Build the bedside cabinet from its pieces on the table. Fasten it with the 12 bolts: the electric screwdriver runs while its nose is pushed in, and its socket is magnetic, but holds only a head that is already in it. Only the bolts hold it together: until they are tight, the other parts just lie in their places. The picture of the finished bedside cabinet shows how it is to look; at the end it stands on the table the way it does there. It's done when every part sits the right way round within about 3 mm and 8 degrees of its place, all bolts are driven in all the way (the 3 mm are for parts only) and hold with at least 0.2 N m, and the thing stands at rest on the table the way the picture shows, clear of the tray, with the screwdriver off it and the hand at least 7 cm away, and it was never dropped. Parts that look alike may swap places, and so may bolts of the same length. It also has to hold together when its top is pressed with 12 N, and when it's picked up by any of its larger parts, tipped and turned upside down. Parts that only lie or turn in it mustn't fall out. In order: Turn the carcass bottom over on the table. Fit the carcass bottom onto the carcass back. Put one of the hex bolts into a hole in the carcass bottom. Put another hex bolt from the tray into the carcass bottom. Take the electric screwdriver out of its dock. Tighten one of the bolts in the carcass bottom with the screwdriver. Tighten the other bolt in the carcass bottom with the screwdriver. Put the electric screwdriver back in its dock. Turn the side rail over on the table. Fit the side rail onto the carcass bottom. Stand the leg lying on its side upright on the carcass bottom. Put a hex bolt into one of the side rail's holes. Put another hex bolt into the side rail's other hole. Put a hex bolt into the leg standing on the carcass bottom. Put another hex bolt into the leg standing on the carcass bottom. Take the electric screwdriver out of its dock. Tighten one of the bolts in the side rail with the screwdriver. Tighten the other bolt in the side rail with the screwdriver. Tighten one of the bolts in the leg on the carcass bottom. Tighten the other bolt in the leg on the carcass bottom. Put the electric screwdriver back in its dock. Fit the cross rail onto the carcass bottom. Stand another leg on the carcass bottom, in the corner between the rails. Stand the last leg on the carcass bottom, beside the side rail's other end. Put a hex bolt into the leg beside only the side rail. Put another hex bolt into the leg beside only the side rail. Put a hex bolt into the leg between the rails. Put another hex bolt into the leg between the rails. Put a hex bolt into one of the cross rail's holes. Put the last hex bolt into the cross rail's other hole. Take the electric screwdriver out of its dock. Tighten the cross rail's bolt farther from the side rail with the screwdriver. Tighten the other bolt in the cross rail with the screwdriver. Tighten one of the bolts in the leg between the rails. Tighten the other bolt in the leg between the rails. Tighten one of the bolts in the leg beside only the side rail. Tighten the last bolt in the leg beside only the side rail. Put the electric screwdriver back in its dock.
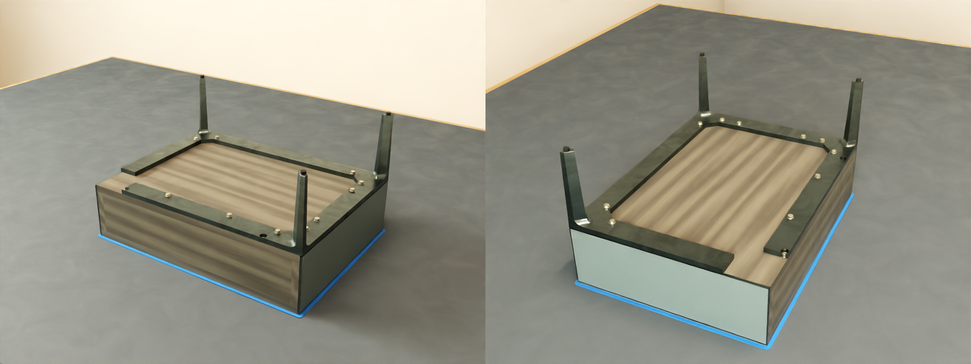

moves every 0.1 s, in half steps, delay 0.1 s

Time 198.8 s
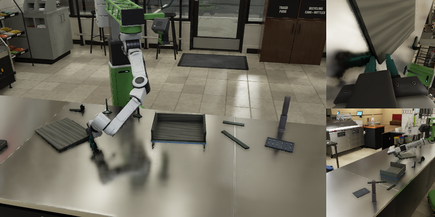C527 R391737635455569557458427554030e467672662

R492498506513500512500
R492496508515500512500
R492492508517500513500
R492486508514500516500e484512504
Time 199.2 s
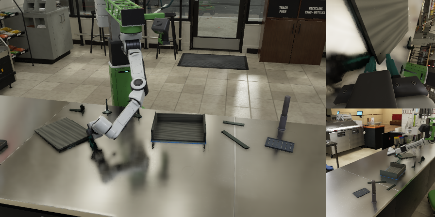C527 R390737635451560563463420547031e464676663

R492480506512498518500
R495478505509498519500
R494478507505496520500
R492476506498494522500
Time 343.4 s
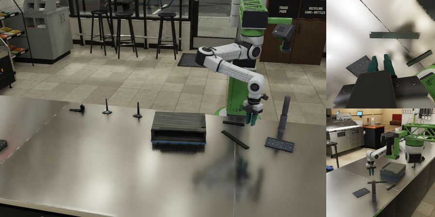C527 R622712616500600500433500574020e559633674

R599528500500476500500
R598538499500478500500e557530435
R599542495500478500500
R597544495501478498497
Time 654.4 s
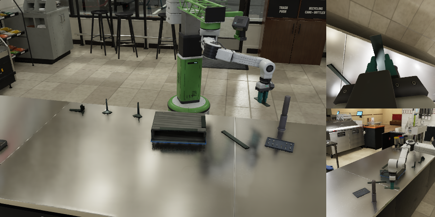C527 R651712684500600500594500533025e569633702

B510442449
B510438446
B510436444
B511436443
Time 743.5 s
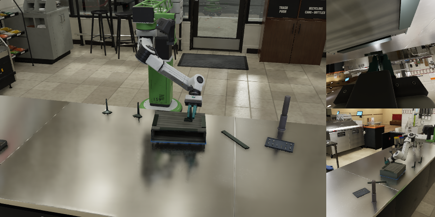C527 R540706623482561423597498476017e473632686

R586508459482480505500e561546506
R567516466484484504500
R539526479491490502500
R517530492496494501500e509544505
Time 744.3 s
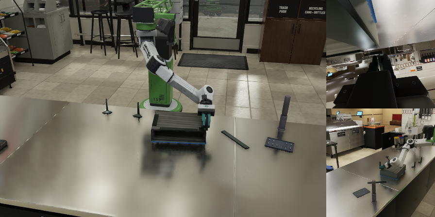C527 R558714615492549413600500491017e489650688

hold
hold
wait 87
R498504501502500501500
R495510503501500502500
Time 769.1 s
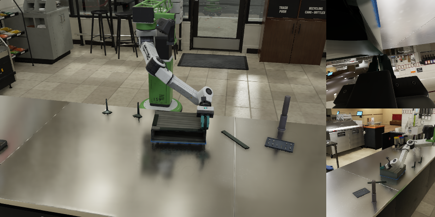C527 R557718616491550414600502491019e488652688

hold
hold
R500494508
R503486521
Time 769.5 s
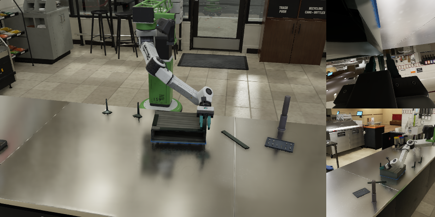C527 R557718616491550414600502491032e488653688

R495478534502502499500
R478474544507506498503
R453474545514514495500e455468492
R426478542522520494496
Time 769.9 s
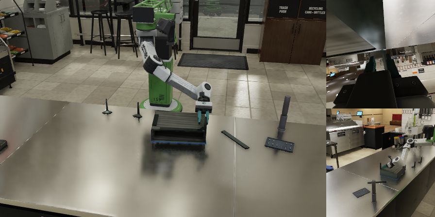C527 R554713624489554416599501488032e484649687

R407480539526524495500
R398482539529526493493e418472499
R400480539527526493500
R402480540527526491490
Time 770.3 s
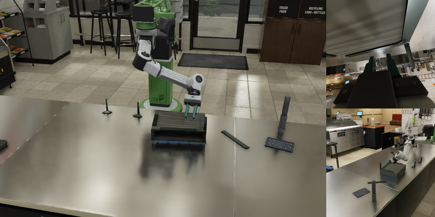C527 R534708633479569431596500471029e468643686

R404482540528528489500
R405478539528528489500e415478516
R405480539526526488500
R404480542526526486495
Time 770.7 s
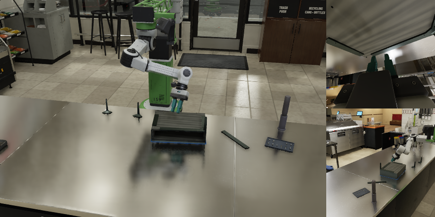C527 R514705641474583450588500453023e450639689

R404480542525526484500
R404486540525526484500e406490543
R405484539524526482500
R407478537522526481496
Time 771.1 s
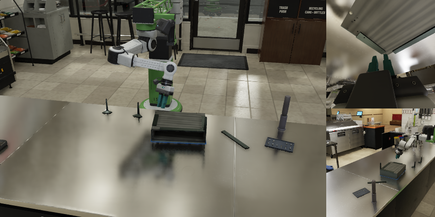C527 R493701650477593470578499438018e429637696

R409480538522526479500
R411482538520526479500e418500565
R415482537518526480500
R423480533518524480500
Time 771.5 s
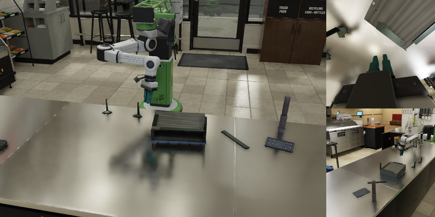C527 R473696658488599488565498424014e410637710

R437484527515518483500
R452484518509514488503
R468490512506510491500
R480494507505506495500
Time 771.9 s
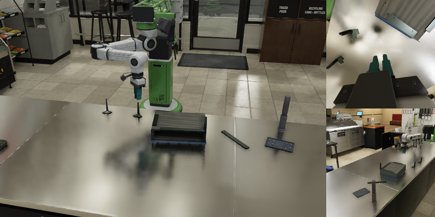C527 R461693663499600498554499416014e399638721

R491496504
R496498501500502500494
hold
R499500502500500500500
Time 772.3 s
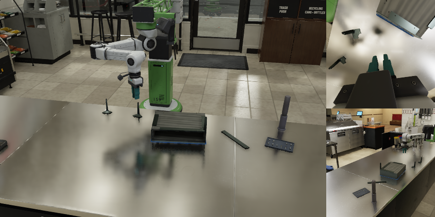C527 R459692664500600499552499415017e397638724

R501500502500500500504
hold
R500498500
hold
hold
R500500500
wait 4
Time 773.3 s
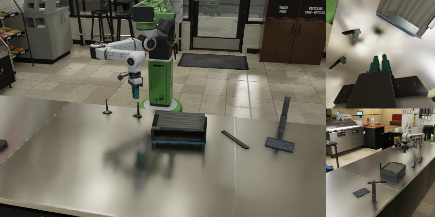C527 R459692664500600499552499415011e397638724

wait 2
B501501501
B504505504
B508511509
B513517514
B517523518
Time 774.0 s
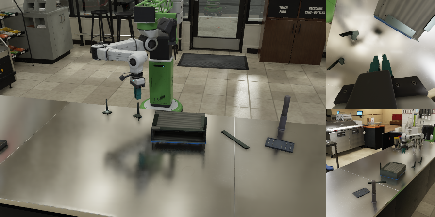C527 R464692661500600499553499415011e401638720

B520528522
B524533526
B528538529
B530542532
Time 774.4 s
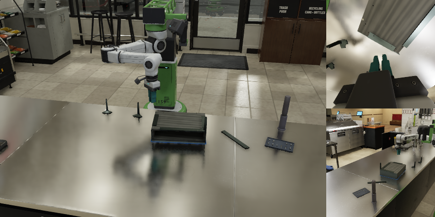C527 R487692648501600499559499419011e421638703

B532546535
B534549538
B536551540
B537552540
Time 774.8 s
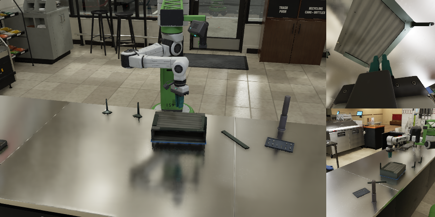C527 R528692631500600499567499426011e455638678

B537552540
B537552541
B536552540
B535550539
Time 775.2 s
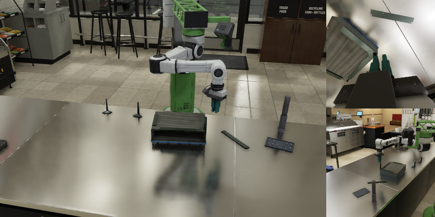C527 R576692616501600499576499435011e498638654

B534547537
B532545535
B529542532
B526537529
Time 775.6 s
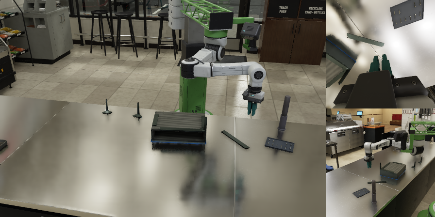C527 R621692609501600500583499445011e540638637

B523532525
B520527521
B516521517
B512515512
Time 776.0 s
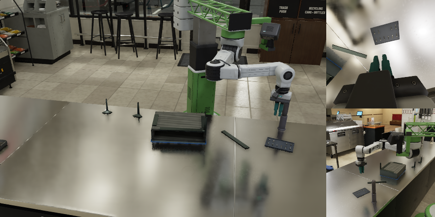C527 R653692607500600500587499451011e570638628

B507510508
hold
hold
hold
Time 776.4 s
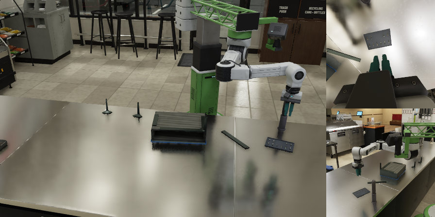C527 R664692607500600500589499454011e580638626

hold
hold
hold
hold
hold
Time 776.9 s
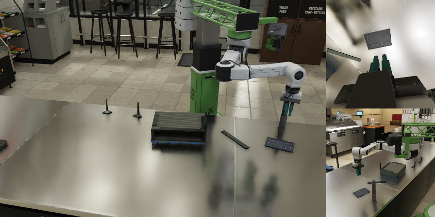C527 R663692606501600500589499454011e579638626

hold
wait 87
R498514499
R496534499
R498560499
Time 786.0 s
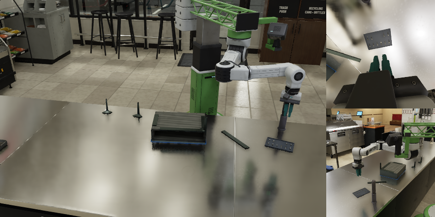C527 R663695606501600500589499454011e579639626

R500582500
R499598498e501554504
R497602495
R497598495
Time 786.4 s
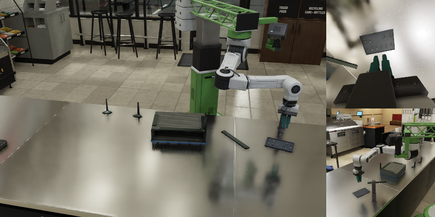C527 R663713606500600500589500454011e579649627

R501592498
R500578500
R498560499e505528505
R498538499
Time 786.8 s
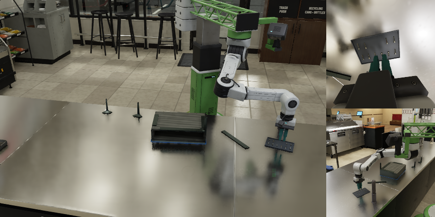C527 R663732605501600500589500454011e580661629

R500522500
R500510500
hold
hold
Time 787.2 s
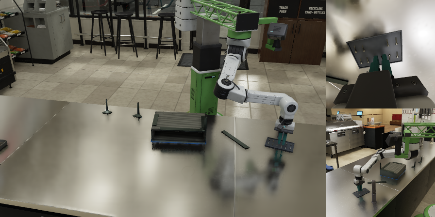C527 R662737605501600500589499454011e581663629

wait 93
R500500500
R503508497500496500500
R503514495500494500500
R503516497
